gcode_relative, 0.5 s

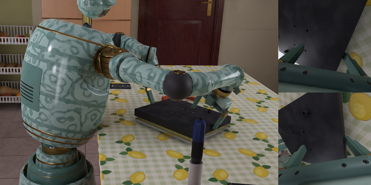R 421 -437 77, -4 46 -89, 10 -88 -46, 110. L 395 -216 76, 5 -46 -89, -10 88 -46, 110. Base. Camera -668 -1363 617, 60 74 -31, 78 -62 4

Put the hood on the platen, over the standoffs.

T1 G91 G1 X-0.2 Y0.2 Z-5.5 A0.0 B0.0 C0.0 S108.0
T2 G91 G1 X0.7 Y-0.2 Z-4.7 A0.0 B0.0 C0.0 S109.9
